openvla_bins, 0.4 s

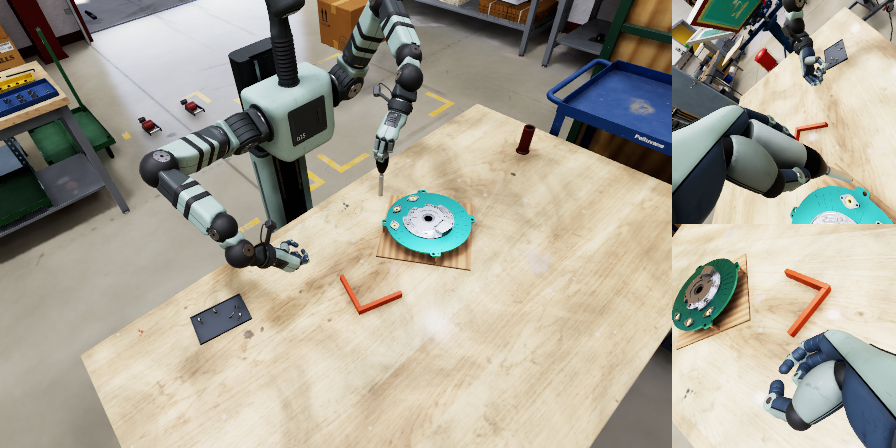R -98 64 1132, 30 -38 87, 70 71 7, 3, tips 14 28 90, 15 51 92, 5 36 62, -9 34 56. L 126 -189 1119, -2 71 70, 46 -62 64, 27, tips 12 -19 104, 19 -58 105, 5 -58 105, -8 -36 47. Base. Camera 983, -7 -69 -72

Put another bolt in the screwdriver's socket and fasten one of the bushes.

99 141 120 107 110 175 10 128 128 128 128 128 128 128 128 128 128 128 128 149 119 147 129 127 121 37 128 128 128 128 128 128 128 128 128 128 128 128 128 128 128
